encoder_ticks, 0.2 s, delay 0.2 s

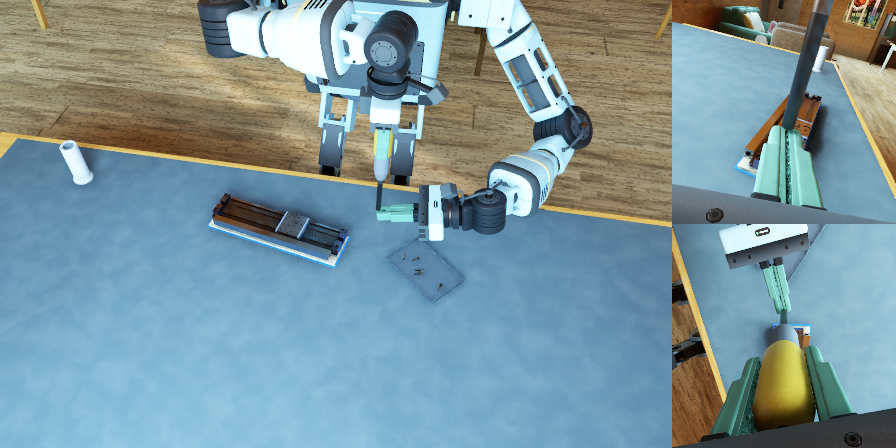R joints 127 -4 -84 74 -79 99 -15, 465 89 321, 0 -1 -100, 100 8 0, 34. L joints 47 42 -37 100 -57 52 -80, 464 99 136, 8 -99 -14, -100 -8 0, 1. Torso joints 427. Base. Camera 1236 161 1013, -63 -13 -76, -19 98 -1
3497,2007,1096,2894,1146,3173,1878,34,2584,2523,1623,3187,1404,2638,1141,1,427,0,0,2048

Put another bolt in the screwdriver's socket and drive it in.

3498,2008,1096,2895,1145,3173,1879,0,2584,2523,1623,3187,1404,2638,1141,16,427,0,0,2048
